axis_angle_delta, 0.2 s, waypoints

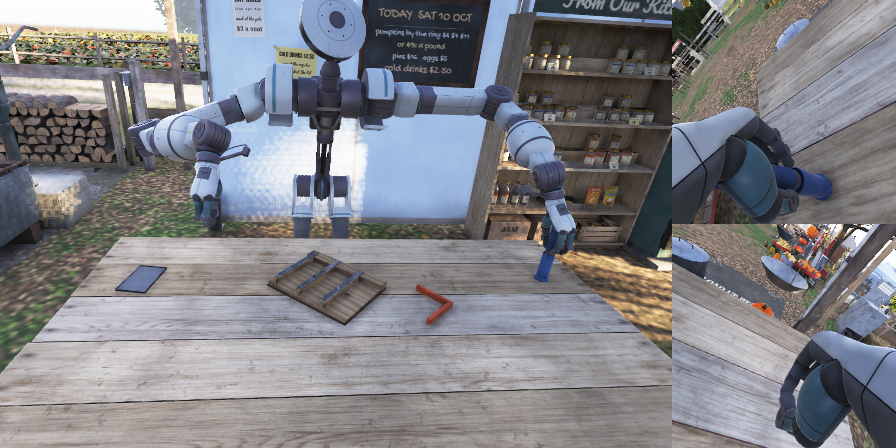R 627 -360 255, 0 0 -100, 99 -17 0, 0, tips 24 51 134, 28 65 135, 9 55 83. L 532 766 131, -14 14 -98, -98 -18 11, 28, tips 21 -28 153, 34 -78 154, 9 -76 155. Base. Camera 1658 -118 750, -90 10 -43, 9 100 5

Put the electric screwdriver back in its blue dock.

right position: 0.0 0.0 0.0; thumb: 0.1 0.4 -0.2; index: 0.1 -0.3 -0.1; middle: 0.0 0.0 0.0
left position: -0.1 -0.1 0.0; gripper: 4.9; thumb: 0.0 1.0 0.0; index: 0.0 -1.5 0.0; middle: 0.0 -1.8 -0.1
base: 0.0 0.0 0.0
